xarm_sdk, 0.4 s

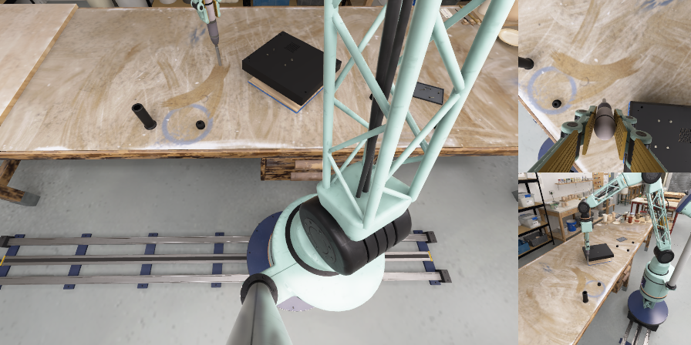R 713 16 319, 1 -3 -100, 33 -94 3, 31. Base. Head -26 65. Camera 35 183 653, 38 -19 -91, -44 -90 0
arm.set_servo_cartesian([713.4, 16.3, 319.3, 178.4, -0.1, 19.3])
arm.set_gripper_position(148)
base.move(0.0, 0.0, 0.0)
head.move(-26.0, 65.0)

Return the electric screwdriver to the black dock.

arm.set_servo_cartesian([705.0, 124.8, 323.9, 179.5, -0.2, 19.4])
arm.set_gripper_position(0)
